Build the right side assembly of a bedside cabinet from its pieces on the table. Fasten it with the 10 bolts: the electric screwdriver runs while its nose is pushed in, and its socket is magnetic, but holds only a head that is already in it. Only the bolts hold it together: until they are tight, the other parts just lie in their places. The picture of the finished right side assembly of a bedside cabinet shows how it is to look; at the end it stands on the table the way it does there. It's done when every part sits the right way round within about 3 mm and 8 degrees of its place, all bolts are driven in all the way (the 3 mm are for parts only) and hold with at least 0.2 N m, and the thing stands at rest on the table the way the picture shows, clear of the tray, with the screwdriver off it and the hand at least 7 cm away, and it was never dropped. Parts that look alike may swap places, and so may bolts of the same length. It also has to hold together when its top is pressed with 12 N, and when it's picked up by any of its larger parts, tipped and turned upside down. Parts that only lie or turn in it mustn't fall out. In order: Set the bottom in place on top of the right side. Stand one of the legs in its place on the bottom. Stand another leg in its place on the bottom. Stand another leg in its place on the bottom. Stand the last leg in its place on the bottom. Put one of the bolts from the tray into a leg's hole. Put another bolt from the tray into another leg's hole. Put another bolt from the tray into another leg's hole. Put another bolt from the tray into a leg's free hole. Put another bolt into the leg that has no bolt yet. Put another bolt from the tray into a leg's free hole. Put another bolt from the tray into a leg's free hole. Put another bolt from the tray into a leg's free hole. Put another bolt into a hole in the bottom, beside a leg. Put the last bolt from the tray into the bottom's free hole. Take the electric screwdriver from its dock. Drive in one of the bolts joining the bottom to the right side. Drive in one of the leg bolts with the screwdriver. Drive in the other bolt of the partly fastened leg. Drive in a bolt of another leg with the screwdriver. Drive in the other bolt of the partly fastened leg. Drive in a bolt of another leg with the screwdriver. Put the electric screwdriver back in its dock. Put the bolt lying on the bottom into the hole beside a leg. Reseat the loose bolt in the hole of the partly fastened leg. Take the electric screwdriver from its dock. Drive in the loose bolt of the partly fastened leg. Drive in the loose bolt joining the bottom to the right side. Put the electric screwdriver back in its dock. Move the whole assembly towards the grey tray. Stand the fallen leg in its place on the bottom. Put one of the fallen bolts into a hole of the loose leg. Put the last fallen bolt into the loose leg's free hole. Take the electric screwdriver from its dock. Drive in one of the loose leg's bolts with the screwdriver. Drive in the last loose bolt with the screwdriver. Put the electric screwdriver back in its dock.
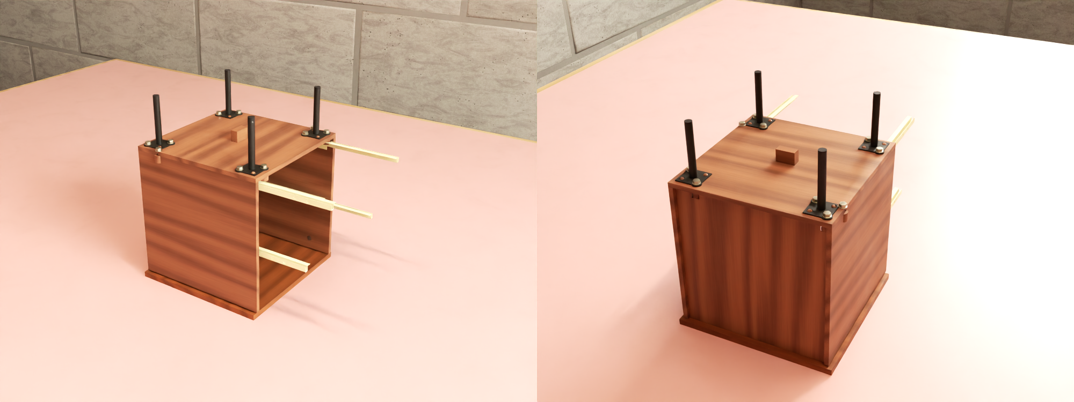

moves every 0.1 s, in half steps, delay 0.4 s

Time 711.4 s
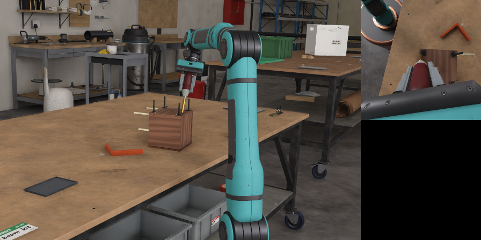C512 R509572751486592463401489510035

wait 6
R502490501506500498500
R506480507512500497500
R512474515519500493500
R516474521521502492500
R519480526523502492500
R520482528523500492500
R520482530523500492500
R519482530523500492500
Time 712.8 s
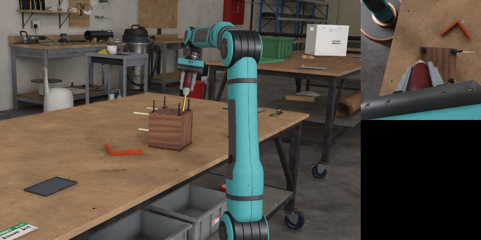C512 R510570753488594468401490510035

R519484530523500492500
R518486528523500492500
R518486526523500492500
R515486525523500492500
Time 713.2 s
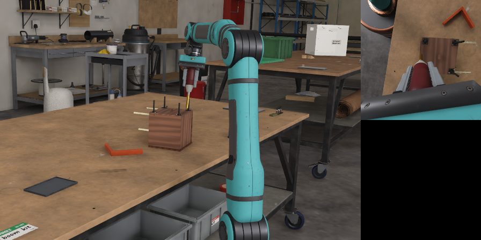C512 R513567758492598480401494509035

R507486527517500493500
R497486528
R492490523504500499500
hold
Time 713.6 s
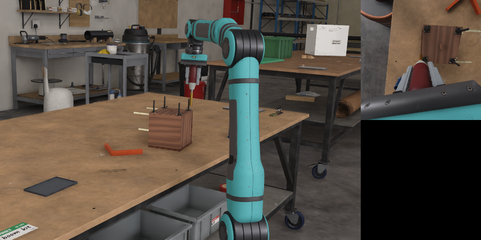C512 R516565763497600493400498509035

R496494501
hold
hold
hold
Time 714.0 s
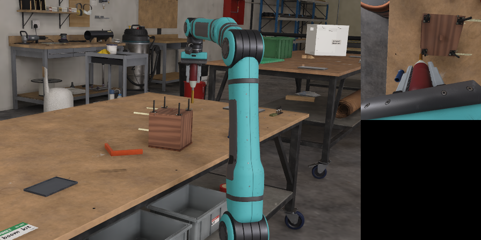C512 R517564769500600500400500509035

hold
hold
hold
hold
hold
